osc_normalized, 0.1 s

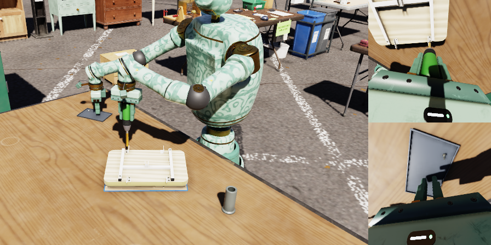R 547 -292 26, -2 0 -100, -31 -95 0, 14. L 541 134 192, 0 0 -100, 76 -65 0, 33. Base. Camera 963 1350 849, -43 -77 -47, -89 46 6

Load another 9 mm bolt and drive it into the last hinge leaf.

[-0.019, -0.015, 0.012, 0.023, 0.045, 0.000, 0.74, 0.000, 0.000, 0.000, 0.000, 0.000, 0.000, 0.58, 0.000, 0.000, 0.000]
